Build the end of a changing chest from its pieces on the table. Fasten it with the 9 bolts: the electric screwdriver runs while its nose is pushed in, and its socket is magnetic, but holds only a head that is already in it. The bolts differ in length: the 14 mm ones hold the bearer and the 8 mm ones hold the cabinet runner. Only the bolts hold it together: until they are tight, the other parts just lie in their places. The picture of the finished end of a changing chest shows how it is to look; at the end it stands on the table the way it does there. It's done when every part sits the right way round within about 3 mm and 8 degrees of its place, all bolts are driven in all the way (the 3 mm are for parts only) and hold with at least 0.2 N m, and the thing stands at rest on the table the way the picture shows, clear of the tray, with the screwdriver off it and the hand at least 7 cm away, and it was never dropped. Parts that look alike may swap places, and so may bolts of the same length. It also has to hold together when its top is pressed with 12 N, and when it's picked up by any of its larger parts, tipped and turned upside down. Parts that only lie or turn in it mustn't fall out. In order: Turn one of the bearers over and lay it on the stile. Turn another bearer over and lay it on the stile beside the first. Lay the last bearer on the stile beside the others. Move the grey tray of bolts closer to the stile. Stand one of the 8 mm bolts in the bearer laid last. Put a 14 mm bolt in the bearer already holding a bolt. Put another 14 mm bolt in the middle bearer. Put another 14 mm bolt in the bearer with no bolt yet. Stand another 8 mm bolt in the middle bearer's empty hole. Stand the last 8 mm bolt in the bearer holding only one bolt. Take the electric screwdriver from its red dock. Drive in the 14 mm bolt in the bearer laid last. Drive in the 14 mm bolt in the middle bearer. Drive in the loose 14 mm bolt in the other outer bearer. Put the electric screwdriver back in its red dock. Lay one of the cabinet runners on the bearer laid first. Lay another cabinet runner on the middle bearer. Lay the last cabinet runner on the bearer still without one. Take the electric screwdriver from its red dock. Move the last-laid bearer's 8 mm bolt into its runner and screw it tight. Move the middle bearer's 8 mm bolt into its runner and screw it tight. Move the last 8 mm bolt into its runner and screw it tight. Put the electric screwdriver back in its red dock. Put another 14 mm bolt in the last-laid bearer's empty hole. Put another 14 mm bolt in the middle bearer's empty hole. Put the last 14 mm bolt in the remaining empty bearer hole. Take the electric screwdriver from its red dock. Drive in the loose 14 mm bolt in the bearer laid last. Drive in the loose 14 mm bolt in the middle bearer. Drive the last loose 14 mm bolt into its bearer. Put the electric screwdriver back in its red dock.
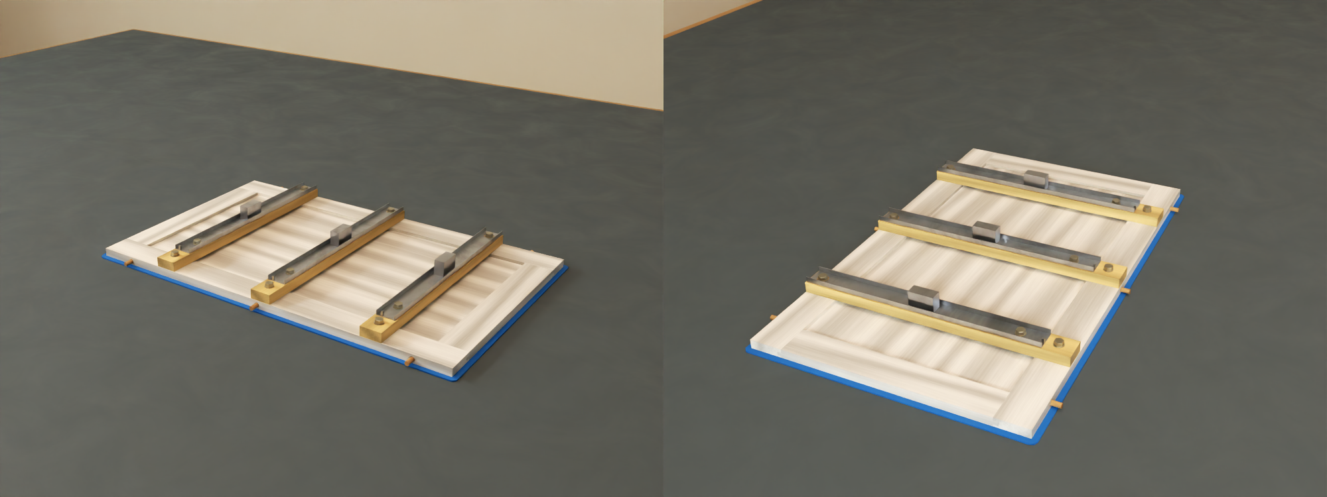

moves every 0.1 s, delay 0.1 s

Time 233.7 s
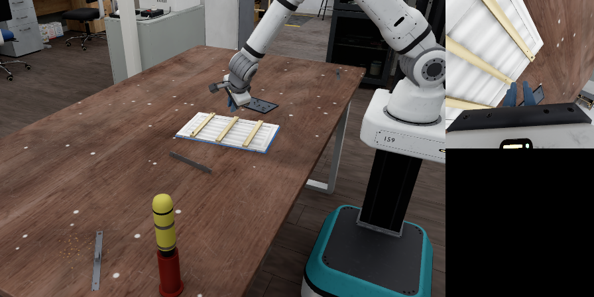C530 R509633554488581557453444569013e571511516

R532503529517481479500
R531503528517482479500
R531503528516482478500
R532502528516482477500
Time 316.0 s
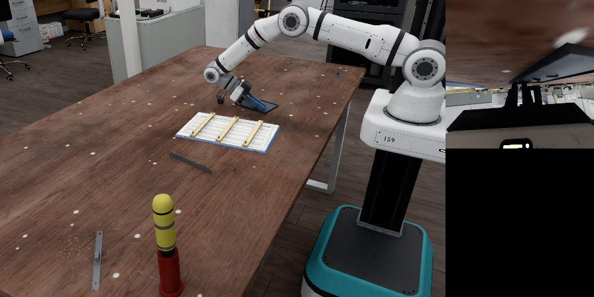C530 R540645577581553475530499595007e558559556

hold
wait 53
R500495499499499503500
R500489497496498507500
R499486492491497514500
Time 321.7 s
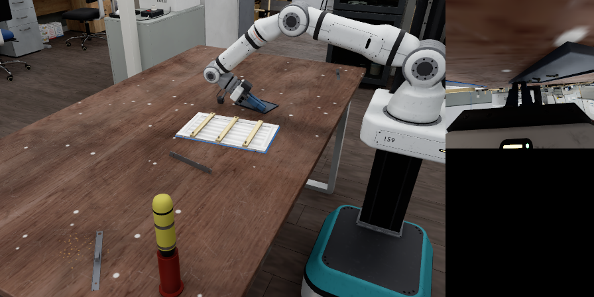C530 R540644576581553475530499595006e558558556

R498488488487495521500
R497490486485494526500
R496492485485493528500
R496494484487492528500
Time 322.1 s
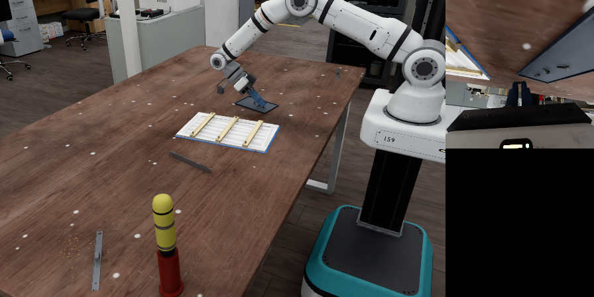C530 R539639572566569470521521595006e563541555

R496495483490492529500
R497495481492491530500
R497496480494490530500
R496498480498489530500
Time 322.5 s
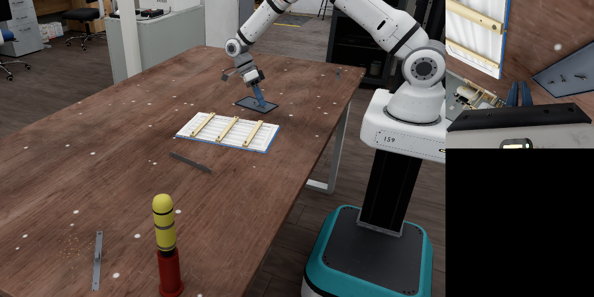C530 R538637565538585465496540592006e573523552

R495500480501488529500
R496501479504486528500
R496501478507485527500
R495503478511484524500
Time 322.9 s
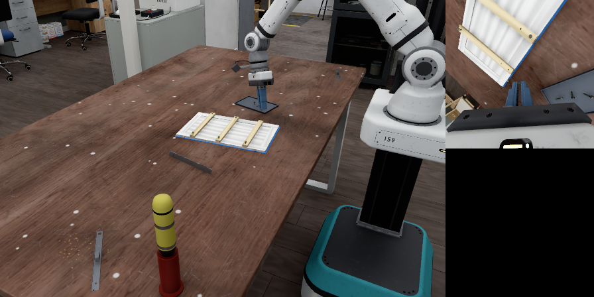C530 R536637557507595469465531588006e582510546

R495505479513484520500
R496507484511487514500
R498508490508491508500
R500506496505495503500
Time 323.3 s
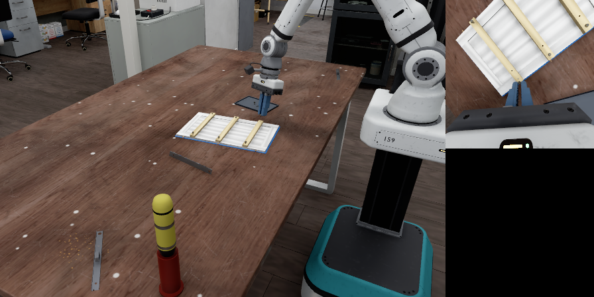C530 R535639549485597484442505581006e587503538

R500503498502498501500
hold
hold
hold
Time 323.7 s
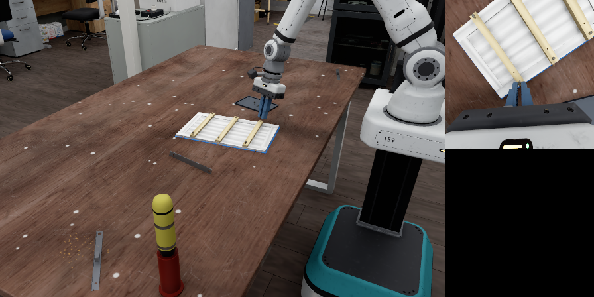C530 R535641548483598487438499578006e586503537

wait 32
R500502500
R499504500
R499505500
R500504500
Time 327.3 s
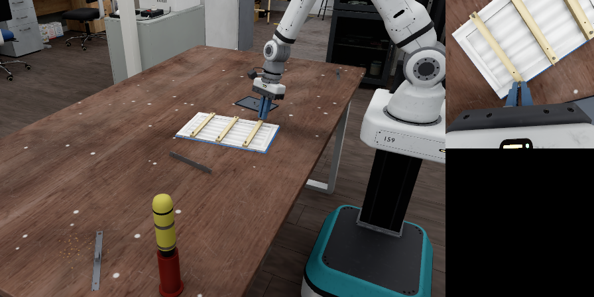C530 R534642548483598487438499579006e585503537

R501503500
hold
hold
hold
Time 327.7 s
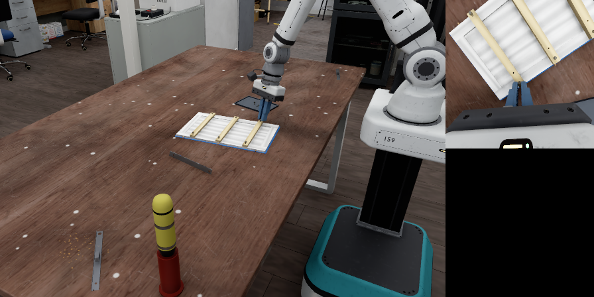C530 R534643548483598487438499579006e585504537

R500500499
R500501499
R500503500
R500503501
R500500500
hold
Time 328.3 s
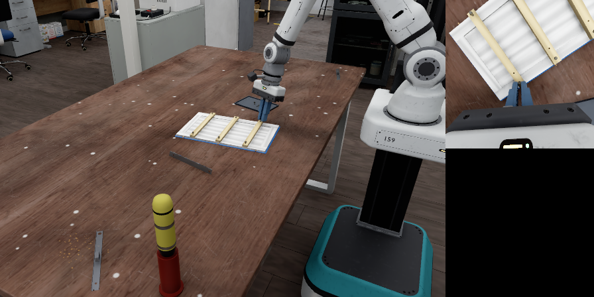C530 R534643547482598487438499578006e584504537

hold
hold
hold
hold
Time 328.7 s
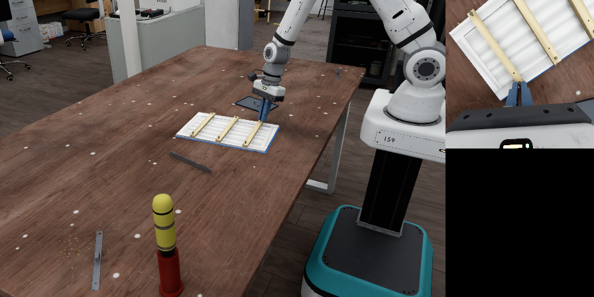C530 R534643547483598487438499579006e584504537

hold
hold
hold
hold
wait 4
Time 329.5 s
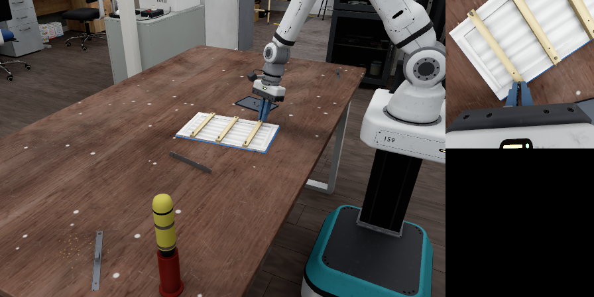C530 R534643547483598487438499579006e584504537

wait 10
R500500501
R500499501
R499498501
R499498500
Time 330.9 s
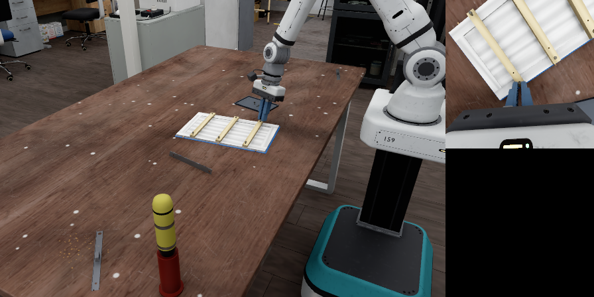C530 R534643548483598487438499579006e584504537

R500498499
hold
hold
R500501500
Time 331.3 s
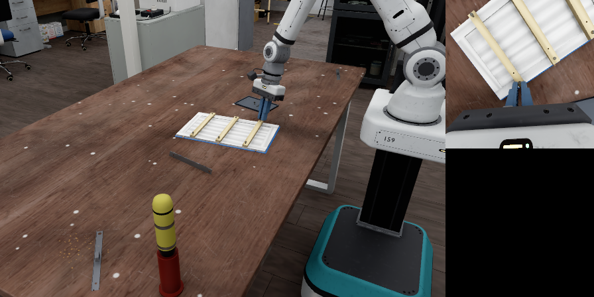C530 R534642548483598487438499579006e585504537

hold
R500501500
R500502500
hold
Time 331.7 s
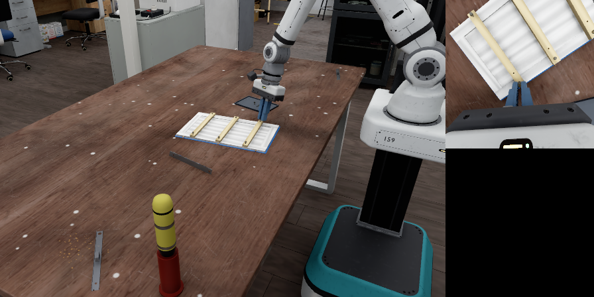C530 R534643548483598487438499579006e585504537

R500502500
R500502500
R500503500
R500500500
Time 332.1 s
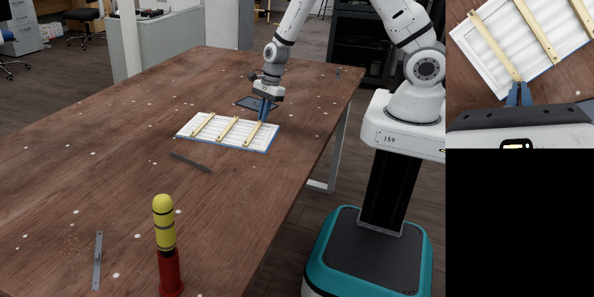C530 R534643548482598487438499579006e584504537

hold
hold
hold
hold
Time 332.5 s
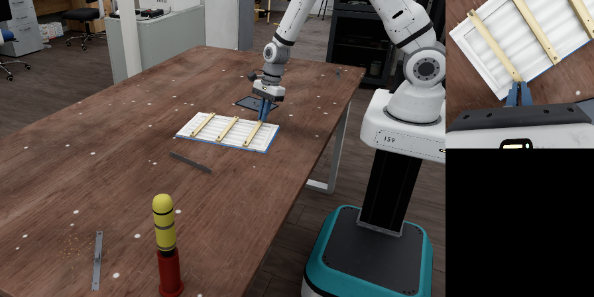C530 R534643548483598487438499579006e584504537

hold
hold
hold
hold
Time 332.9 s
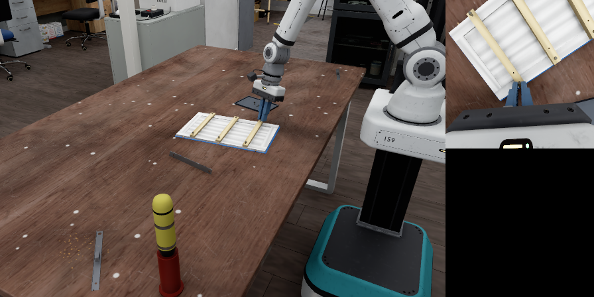C530 R534643548483598487438499579006e584504537

hold
hold
hold
hold
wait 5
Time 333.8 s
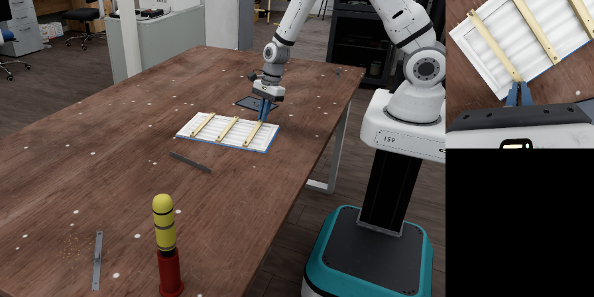C530 R534643548483598487438499579006e584504537

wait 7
R500499500
hold
R500498500
hold
hold
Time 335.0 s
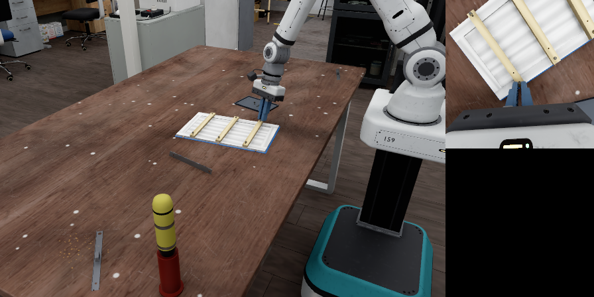C530 R534643548483598487438499579006e585504537

R499500501
hold
hold
R500501500
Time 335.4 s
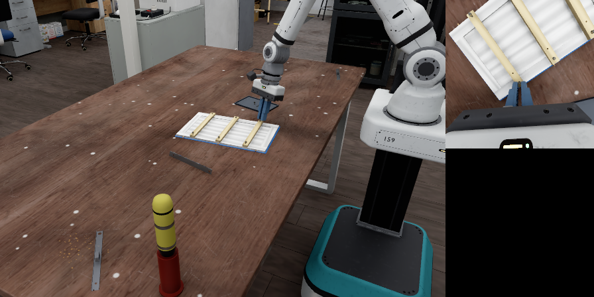C530 R534643548483598487438499579006e585504537

R501502500
R501502500
R501502499
R500502499
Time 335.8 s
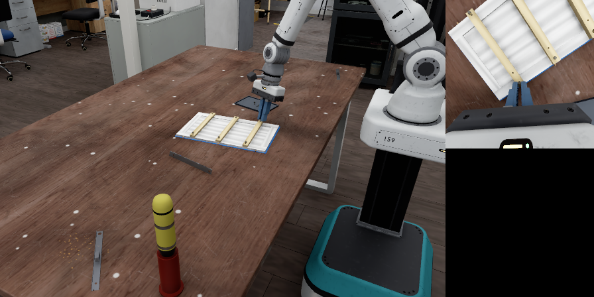C530 R534643548483598487438499579006e584504537

R500503499
hold
hold
hold
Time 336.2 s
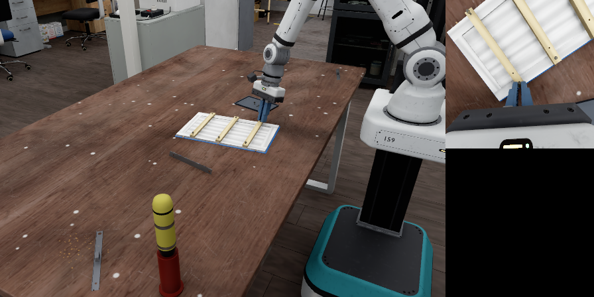C530 R534644548483598487438499579006e584505538

hold
hold
hold
hold
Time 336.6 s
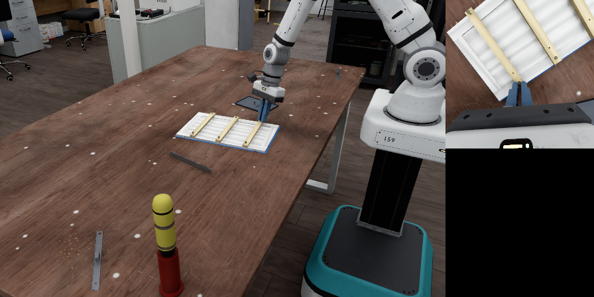C530 R534644548483598487438499579006e584505538

hold
R500501500500500500509
hold
hold
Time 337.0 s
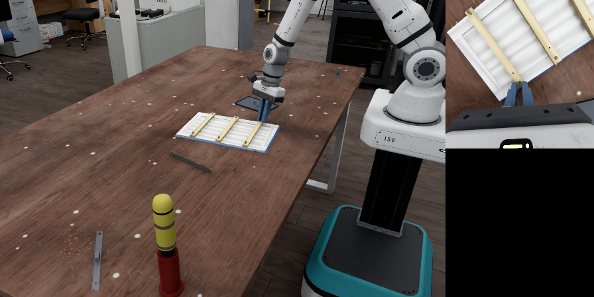C530 R534644548483598487438499579010e584505538

hold
R500497500
R501491500
R501486500
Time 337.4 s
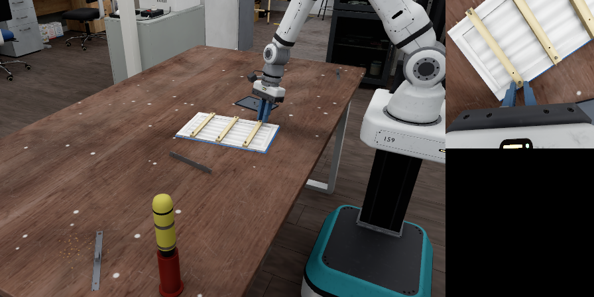C530 R534643548483598487438499579015e584504538

R500485501
R500489501
hold
hold
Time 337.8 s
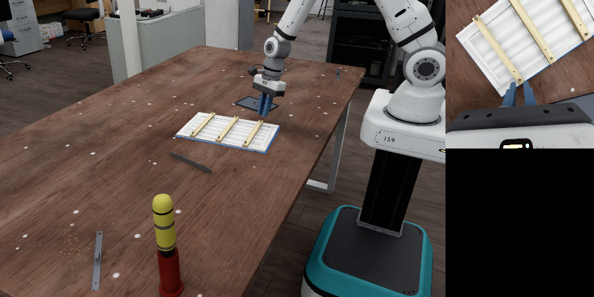C530 R535638548482598487438499579015e587501536

hold
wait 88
R500492500
R500482499501500500500
R500474499503500496500
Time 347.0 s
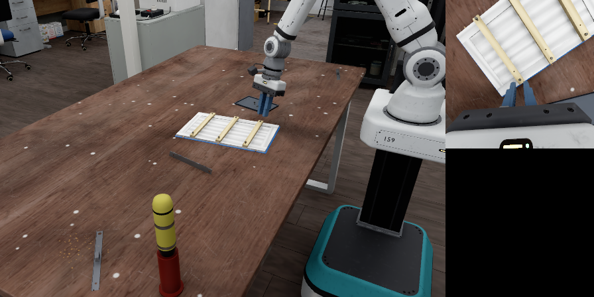C530 R535638548483598487438499579015e588501536

R501472499506500491500
R500477501508500488500
R500485501510500488500
R499492501508500491500
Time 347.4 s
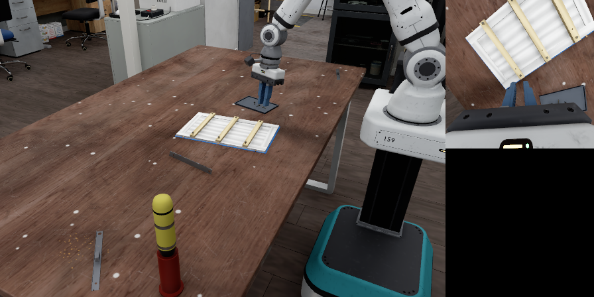C530 R535627547492599494438500578015e593496530

hold
hold
hold
hold
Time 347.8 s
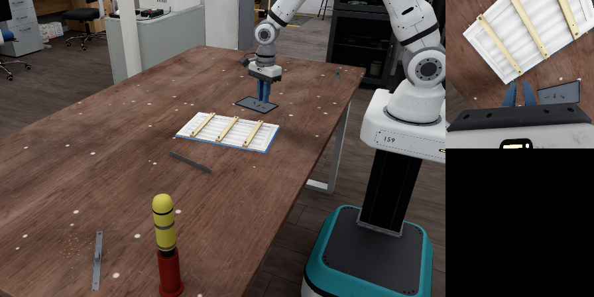C530 R534625548500600501438499578015e592496528

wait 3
B501500500
B506500500
B514500500
B523500501
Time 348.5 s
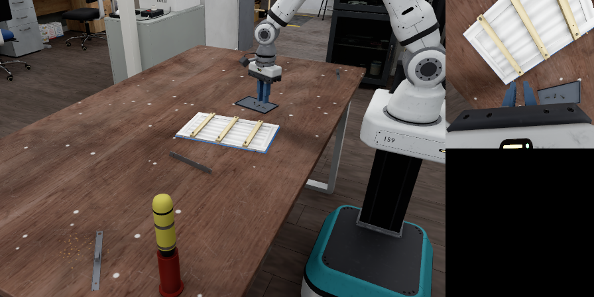C530 R534625547500600500438499578015e591496527

B531500501
R499500499 B539500501
B546500502
R499500498 B551500502
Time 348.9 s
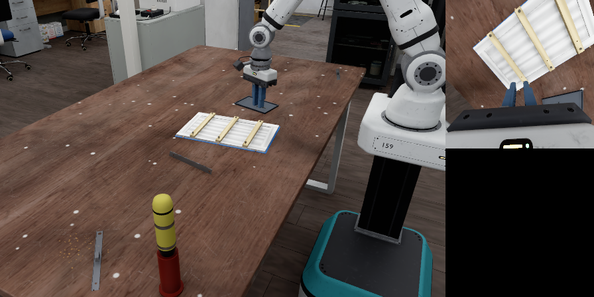C530 R528625536500600500438499578015e586496517

R500500498 B555500503
B558500503
R500500499 B559501504
R500500499500499500500 B557501505
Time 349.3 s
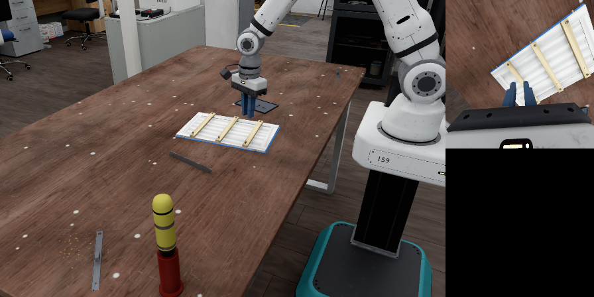C530 R518625516500600501438499578015e575496497

R500500499 B554501504
B551501503
R501500501 B545501502
R501500502500501500500 B538501501
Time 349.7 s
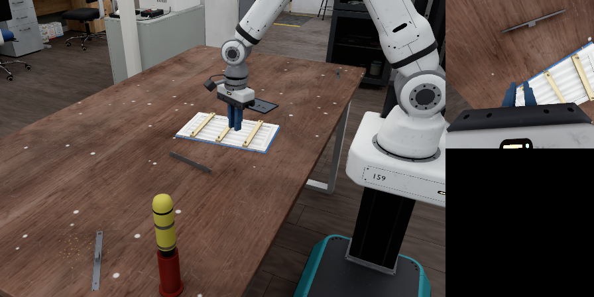C530 R507625495500600501437499577015e565496477

B530501500
R501499503 B522501500
R501500502 B512501499
hold
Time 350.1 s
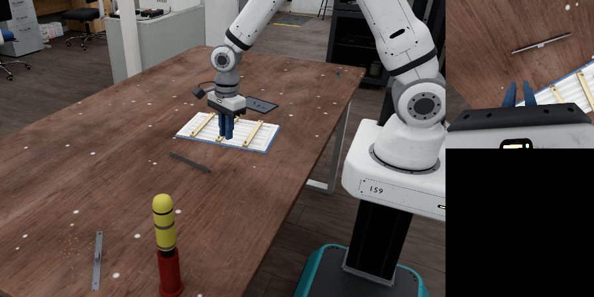C530 R501625484500600501437499578015e559496465

R501500502
hold
hold
hold
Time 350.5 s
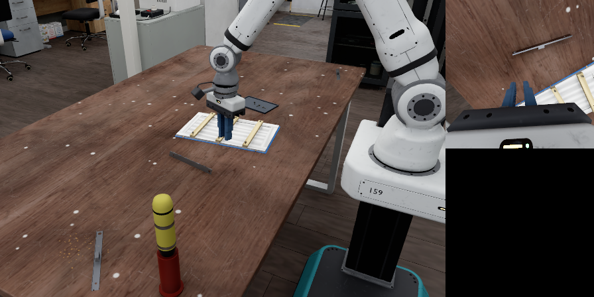C530 R501625483500600501437499578015e558496465

hold
hold
hold
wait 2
B500500500
